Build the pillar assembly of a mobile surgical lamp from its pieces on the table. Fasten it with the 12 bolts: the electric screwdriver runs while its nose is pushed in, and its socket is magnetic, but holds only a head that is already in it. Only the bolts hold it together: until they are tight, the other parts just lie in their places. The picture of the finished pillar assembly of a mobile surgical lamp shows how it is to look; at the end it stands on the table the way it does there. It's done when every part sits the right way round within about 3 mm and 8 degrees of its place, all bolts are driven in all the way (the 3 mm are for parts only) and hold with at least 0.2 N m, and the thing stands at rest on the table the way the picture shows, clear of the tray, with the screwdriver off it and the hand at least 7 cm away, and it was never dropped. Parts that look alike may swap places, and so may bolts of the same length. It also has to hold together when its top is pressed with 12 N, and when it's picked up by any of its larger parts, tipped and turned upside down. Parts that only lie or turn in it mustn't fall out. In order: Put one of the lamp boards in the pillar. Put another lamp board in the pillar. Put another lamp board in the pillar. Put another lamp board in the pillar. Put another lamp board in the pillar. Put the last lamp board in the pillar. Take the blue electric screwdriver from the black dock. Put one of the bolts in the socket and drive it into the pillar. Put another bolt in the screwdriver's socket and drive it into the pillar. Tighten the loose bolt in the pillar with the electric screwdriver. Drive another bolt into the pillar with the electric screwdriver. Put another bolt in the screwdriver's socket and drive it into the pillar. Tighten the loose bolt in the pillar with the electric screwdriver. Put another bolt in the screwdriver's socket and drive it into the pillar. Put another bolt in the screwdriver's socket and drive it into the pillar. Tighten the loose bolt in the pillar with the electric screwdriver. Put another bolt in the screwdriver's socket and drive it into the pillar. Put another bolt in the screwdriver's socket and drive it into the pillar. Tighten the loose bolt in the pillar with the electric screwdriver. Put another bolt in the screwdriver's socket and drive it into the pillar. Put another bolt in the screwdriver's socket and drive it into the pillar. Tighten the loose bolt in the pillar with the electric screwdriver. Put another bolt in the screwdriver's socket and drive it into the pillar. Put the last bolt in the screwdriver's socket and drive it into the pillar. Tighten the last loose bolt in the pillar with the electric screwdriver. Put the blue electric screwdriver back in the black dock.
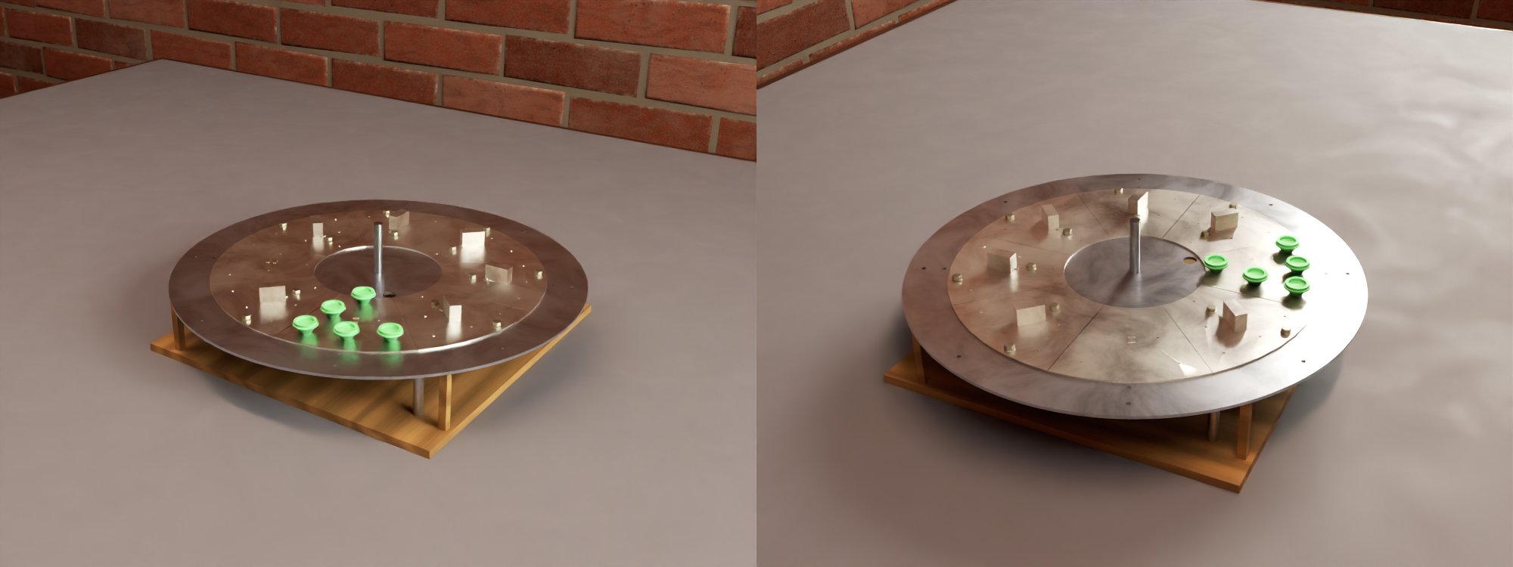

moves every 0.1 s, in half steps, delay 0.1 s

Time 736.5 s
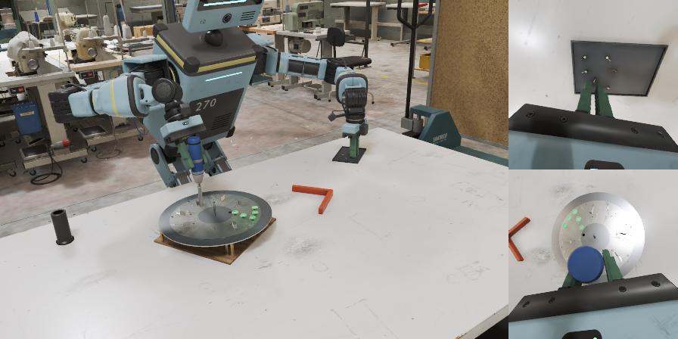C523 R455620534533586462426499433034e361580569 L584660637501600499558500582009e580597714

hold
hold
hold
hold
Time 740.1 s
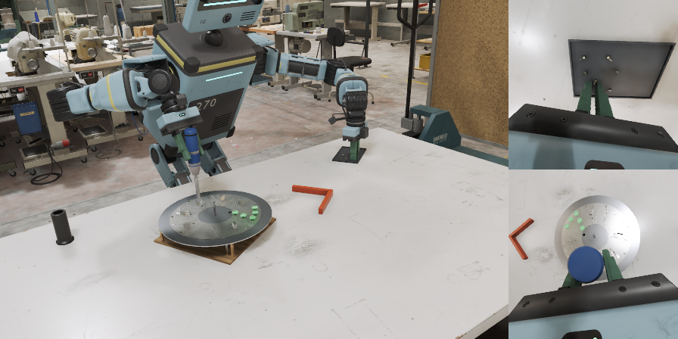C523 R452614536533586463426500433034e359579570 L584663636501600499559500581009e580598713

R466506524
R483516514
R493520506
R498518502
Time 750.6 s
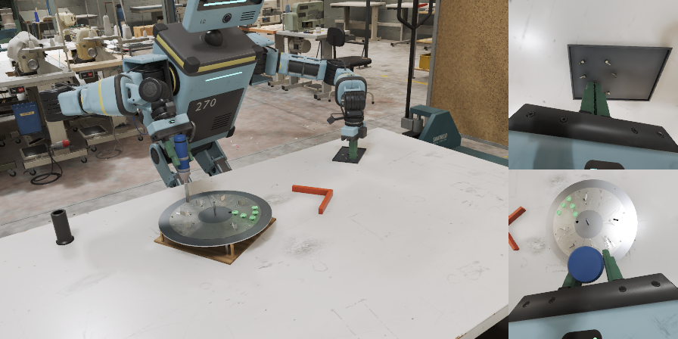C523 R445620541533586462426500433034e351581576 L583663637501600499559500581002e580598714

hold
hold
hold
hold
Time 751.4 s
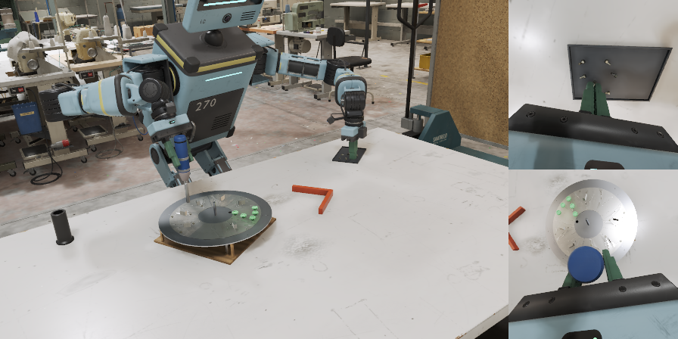C523 R445620541533586462426499433034e351581576 L583663637501600499559500581002e580598714

hold
hold
R500506500
R500502502
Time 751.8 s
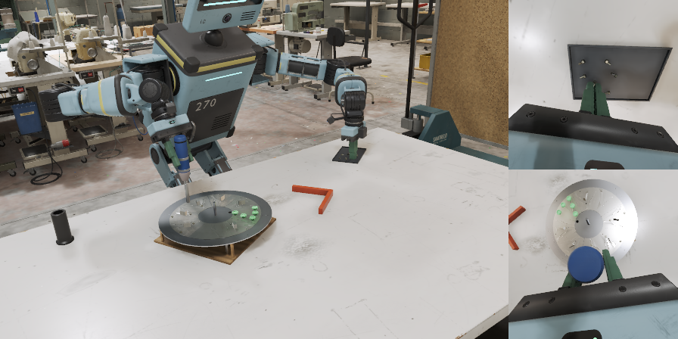C523 R445620541534586462426500433034e351581576 L583663637501600499559500581002e580598714

R500500502
R500500502
hold
hold
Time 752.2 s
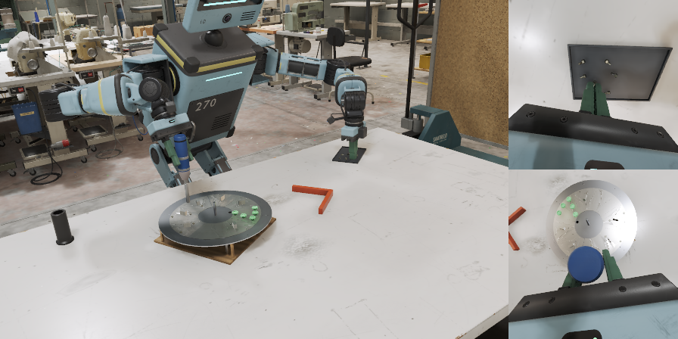C523 R445620541533586462426499433034e351581576 L583663637501600500559500581002e580598714

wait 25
R500502500
R500500500
R500498498
R502496498
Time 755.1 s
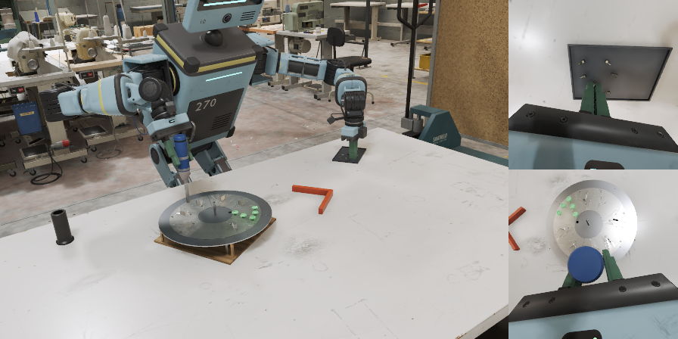C523 R445620541533586462426500433034e351581576 L583663637501600500559500581002e580598714

R502494498
hold
R500492502
R501492504
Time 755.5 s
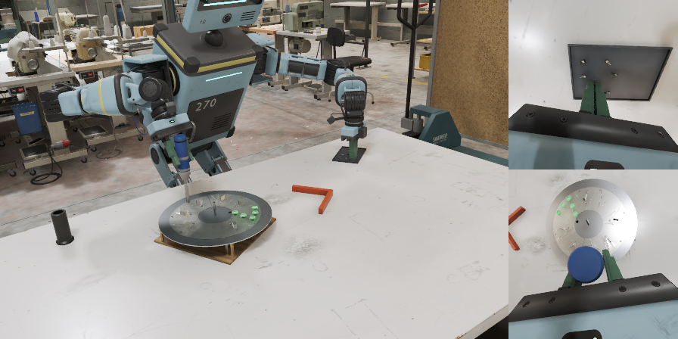C523 R445620540533587464426500433034e352581576 L583663637501600500559500581002e580598714

R498492502
hold
R498498498
R500498500
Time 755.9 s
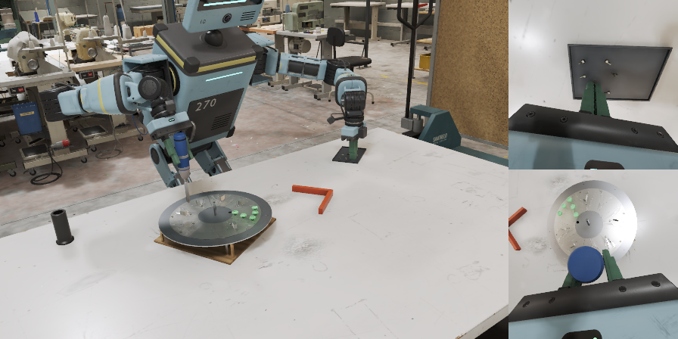C523 R445619541534587463426500433034e351581576 L583663637501600500559500581002e580598714

hold
hold
R500498500
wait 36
R500496500 L500498500
R500488500 L500490502
R500474500 L498478500
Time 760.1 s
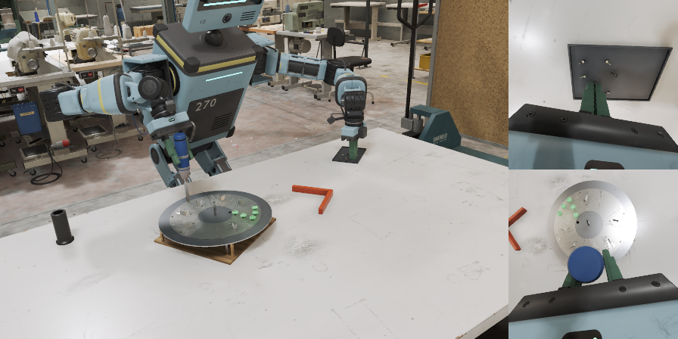C523 R445619541533587463426500433034e351581576 L583663637501600500559500581002e580598714

R500450500 L490462494495494505500
R505434503 L478454484490484512500
R524432517 L459460470483470524500e502492508
R546438531 L440468458478456538500
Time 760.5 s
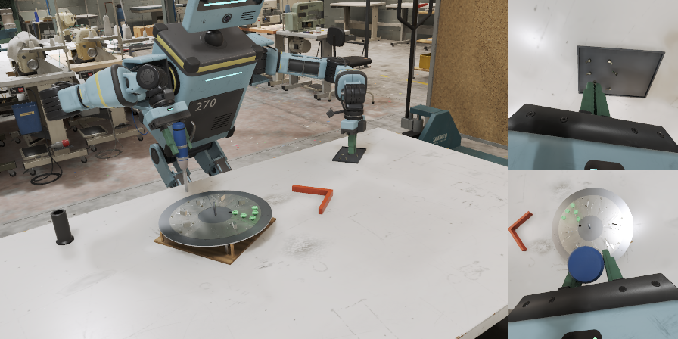C523 R445609541534587463426500433034e353580575 L581656636497600496554505584002e580596715

R567456545e565472459 L430474452477450546500
R581470554 L426474451479448552500
R585476559e586468461 L426468451479448556500
R583476562 L427466455483450561500
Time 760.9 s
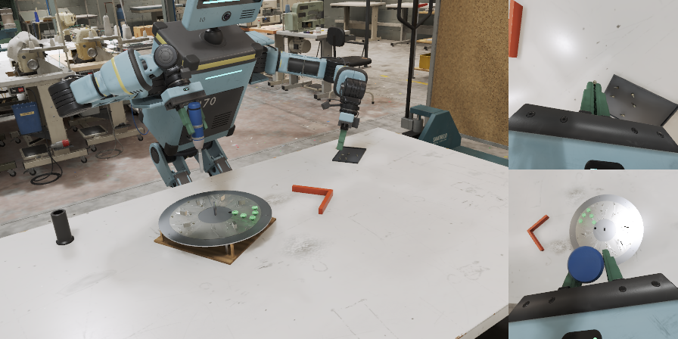C523 R458599550533587463426500433034e367574566 L566649626471592474516531594002e580598717

R583470560 L429456454487454564500
R587470559 L430448454490458568500e493524508
R584478555 L433448457495462569500
R581478554 L438446462497466570500
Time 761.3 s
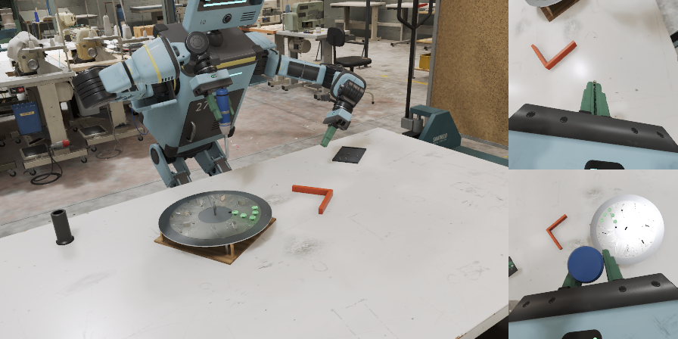C523 R477594563533587463426500433034e388567560 L551640616445568451466535587002e579605720

R584476555e599464503 L444446469499472570500
R582474556 L452450476500480564500
R580472558 L466462485501486549500
R578470559 L482476492501492531500
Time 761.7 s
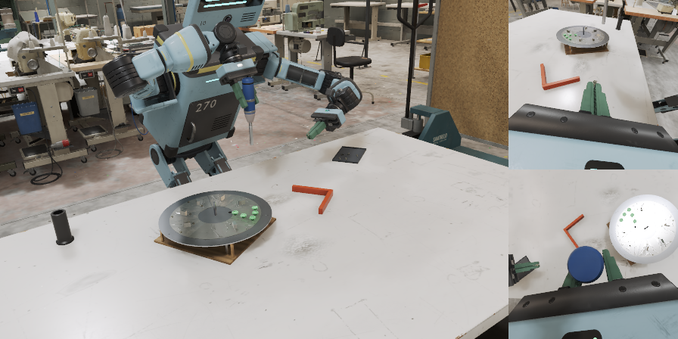C523 R495589575533587463426500433034e411560560 L538628609430536438437510577002e577613720

R579474561 L491490496
R579476561
R578478557 L500500500500500500500
R575482551e577476542 L500500502
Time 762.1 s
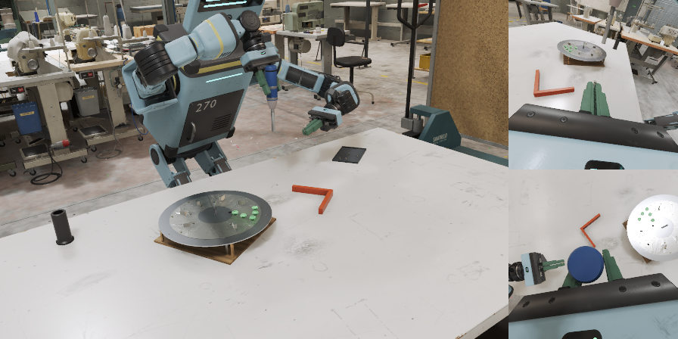C523 R513584588533587463426500433034e432554566 L536625608428526435433501574002e576616720

R567492545
R558500540
R550510534
R546512531
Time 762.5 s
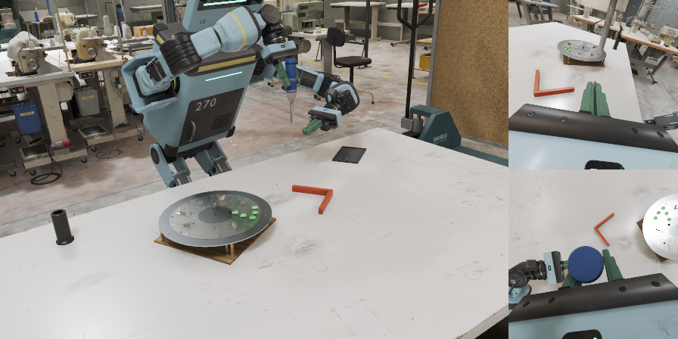C523 R528582598533587463426500433034e447550575 L536625608428526435433500574002e575615720

R539516528
R532514526
R522510518
R513504512
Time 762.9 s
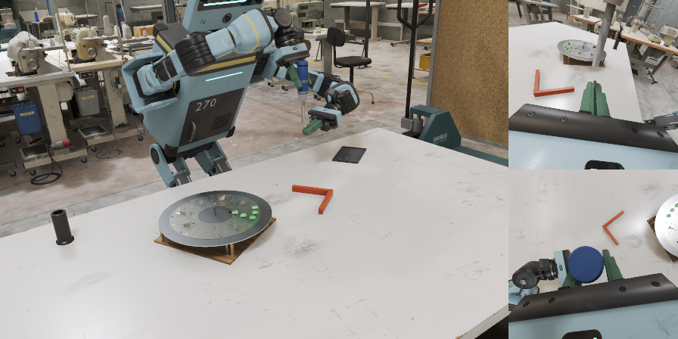C523 R537585604533587463426500433034e456552581 L536625608428526435433500574002e575615720

hold
hold
hold
hold
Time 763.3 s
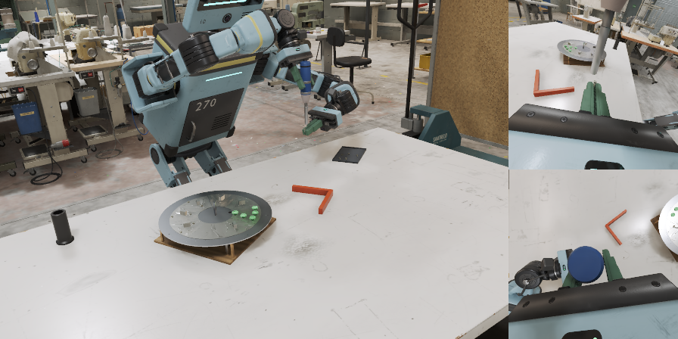C523 R538586605533587463426500433034e457552582 L536625608428526435433500574002e575615720

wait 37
R498504502
R495512505
R493514504
R495514503
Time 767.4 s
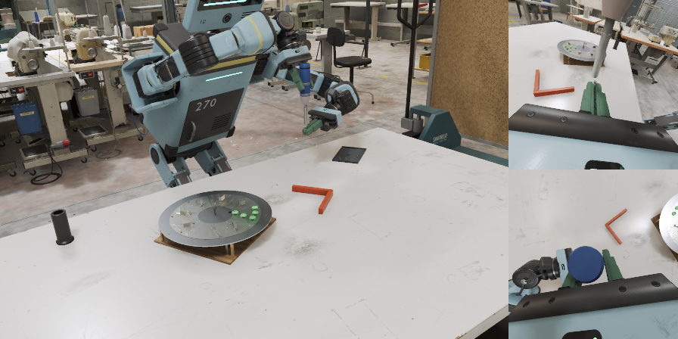C523 R538588606533587463426500433034e457552582 L536625608428526435433500574002e575615720

R498512502
R500510502
hold
R500502500
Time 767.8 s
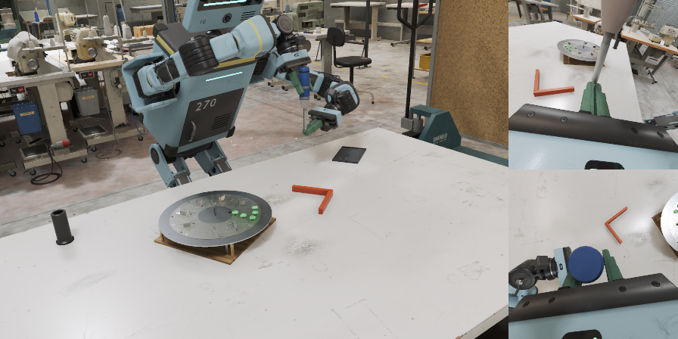C523 R537591606533587463426500433034e457554581 L536625608428526435433500574002e575615720

hold
hold
L500496500
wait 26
R498500502
R497500505
hold
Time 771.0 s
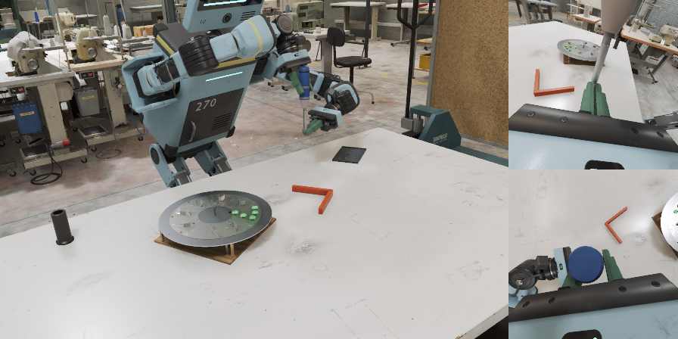C523 R537591606534587463426500433034e457554581 L536625608428527436433500574002e575615720

R498500500
R498500498500500500500
R499500496
R502500498
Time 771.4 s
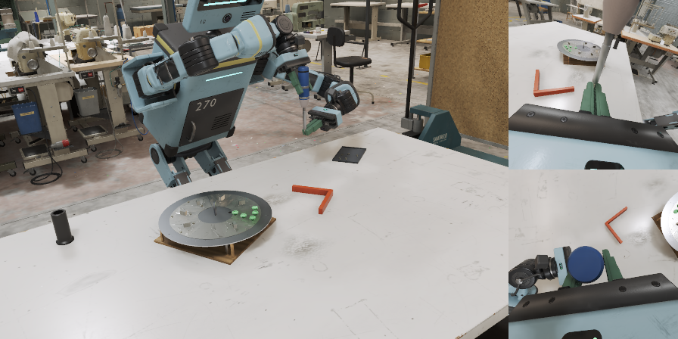C523 R537591607534586463426501433034e457554581 L536625608428526436433501574002e575615720

R504500499
R503500503
R501500504
hold
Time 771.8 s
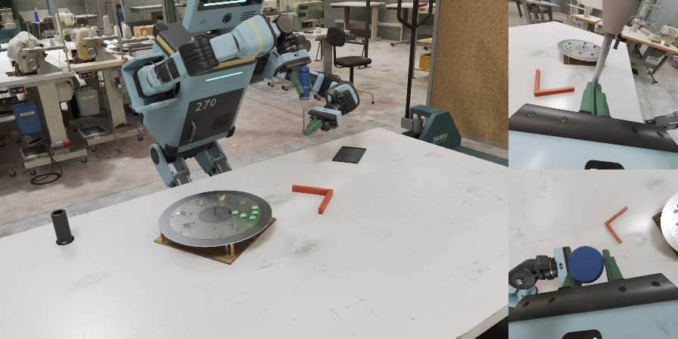C523 R537591607533587463426500433034e457554582 L536625608428526435433500574002e575615720

R498498500
hold
R498500498
R500500498
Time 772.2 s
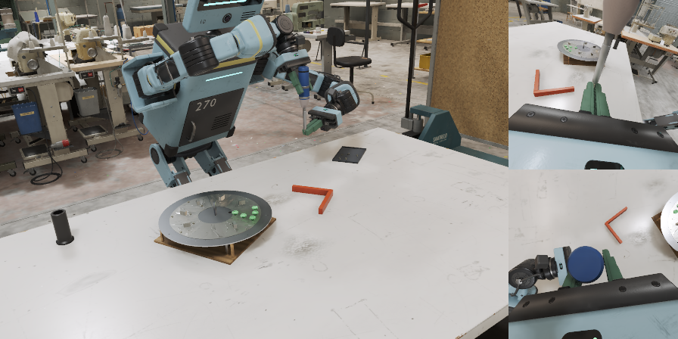C523 R537590607534586463426500433034e457554581 L536625608428526435433500574002e575615720

R502500500
hold
hold
R500500500
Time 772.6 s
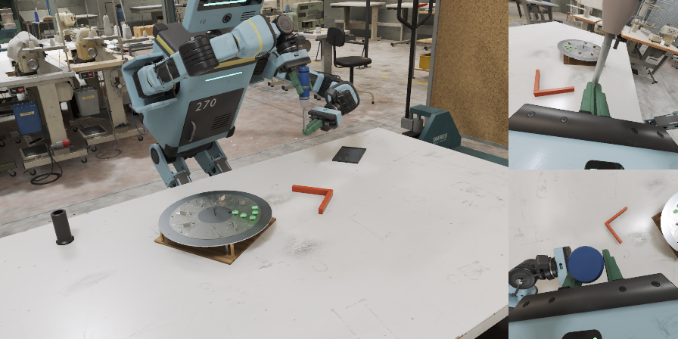C523 R537591607533587463426500433034e457554581 L536625608428526435433500574002e575615720

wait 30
R500502500
R500506500
R500510500
R500510500
R500508500 L498494498497500503500
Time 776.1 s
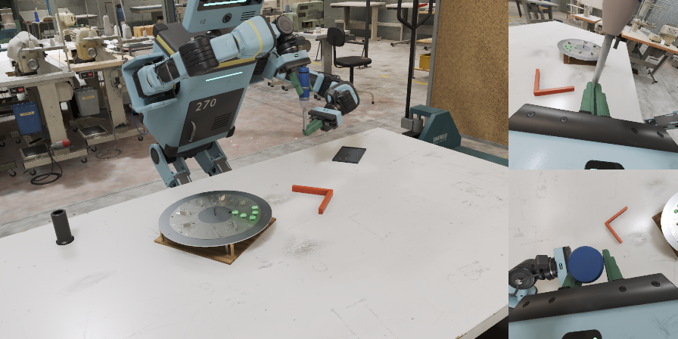C523 R537591607534587463426500433034e457554581 L536626608428527435433500574002e575615720

L498494498492500508500
L498494498487500513500
R502506500 L498494498485500518500
R502508500 L498494498483500518500
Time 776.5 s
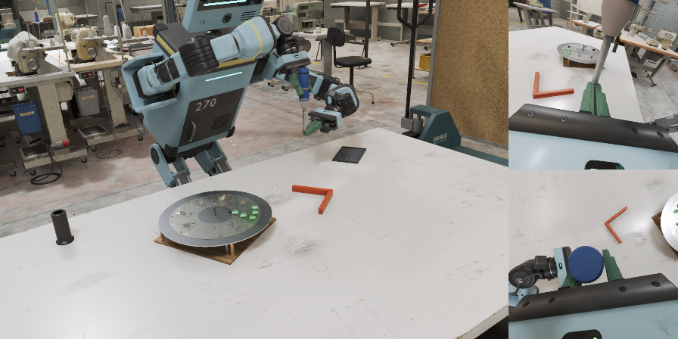C523 R537592607533587462426500433034e457554581 L536625608427520434433501574002e574618721

R500506500 L496494499483500518500
R500504500 L496494499485500516500
L496494499488500513500
R500502500
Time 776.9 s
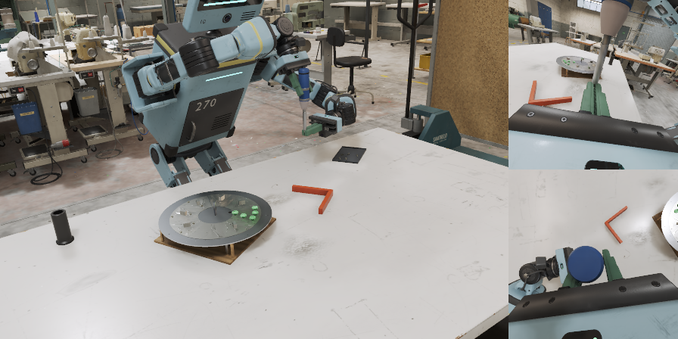C523 R537592607533587463426500433034e457554581 L535625607426504433433501574002e570626721

R500500500 L498496500497500503500
R500496500
R500496498
R502496498
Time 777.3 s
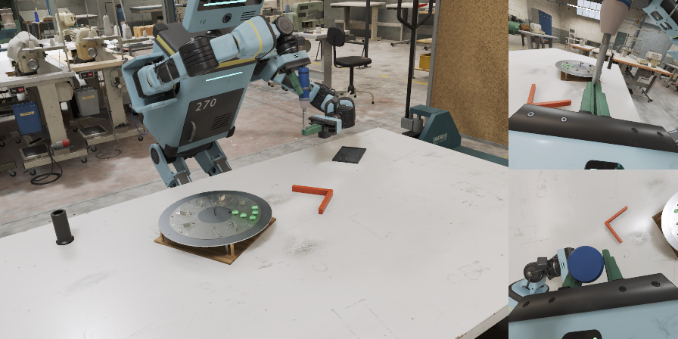C523 R537591607534587463426500433034e457554581 L535625607426500433433501574002e569628721

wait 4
R500498500
hold
hold
hold
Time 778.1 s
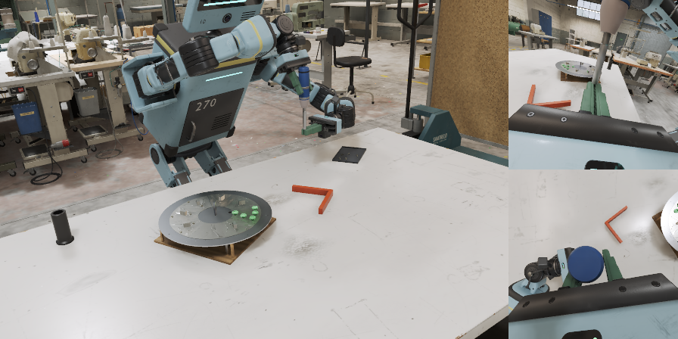C523 R537591607533587463426500433034e457554581 L535625607426500433433501574002e569628721

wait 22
L500502500500500500514
L500502500500500500509
hold
hold
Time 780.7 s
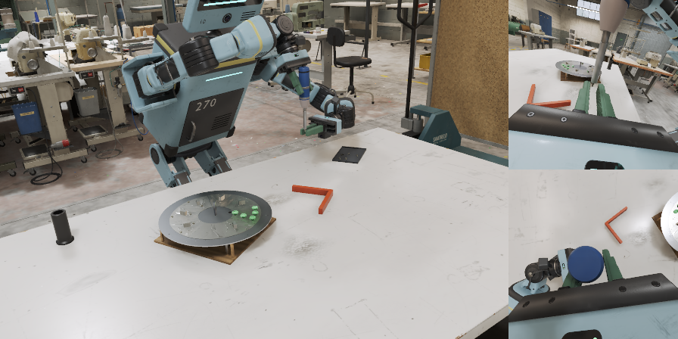C523 R537591606534587463426500433034e457554581 L535625607426500433433501574011e568628721

hold
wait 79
L500500502
R500490500 L508502507502500500500
R498484498 L513508513503500495500
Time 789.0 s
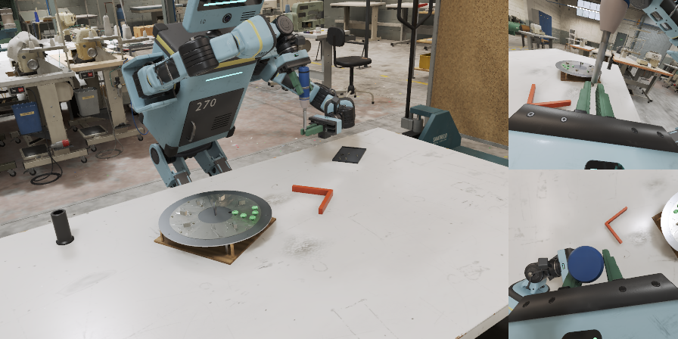C523 R537591606534587463426500433034e457554581 L535625608426500433433500574011e568628721

R490484492 L520522518515500482500
R478488482 L523538522530502467500
R455498465 L526548523543502454500
R435510449 L526554523549502444500
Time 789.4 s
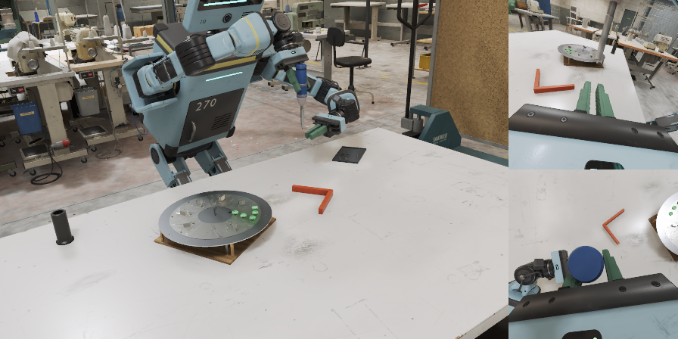C523 R534588604534586463426500433034e455553580 L540631612427523435434501575011e572621724

R425516439 L532548526547504434500
R423516437 L540540532540508430500
R423516437 L547530537523522429500e517434484
R423516437e407516461 L549522534508536433500
